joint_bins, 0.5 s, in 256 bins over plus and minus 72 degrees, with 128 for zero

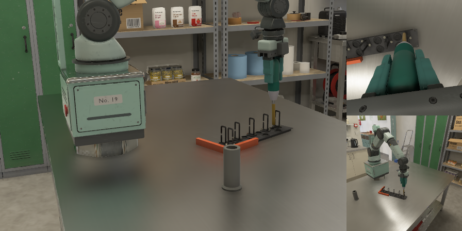R joints 9 45 9 93 -8 40 71, 538 -52 173, 4 2 -100, 92 38 4, 36. Camera -203 -1332 449, 29 92 -26, 95 -31 -3

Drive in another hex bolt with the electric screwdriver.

128 129 128 129 128 126 128 70
